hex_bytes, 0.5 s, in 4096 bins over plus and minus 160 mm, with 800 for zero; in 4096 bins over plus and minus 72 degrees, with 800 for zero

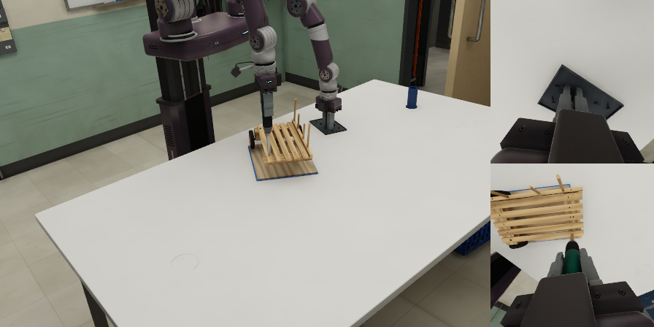R 26 546 1379, 0 100 0, 19 0 -98, 31. L 276 778 1743, 0 100 0, -67 0 74, 10. Base. Camera 794, -4 47 88, 100 8 0

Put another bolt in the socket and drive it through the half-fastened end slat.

7FF80382E800800800C66800800800800800800E4E800800800
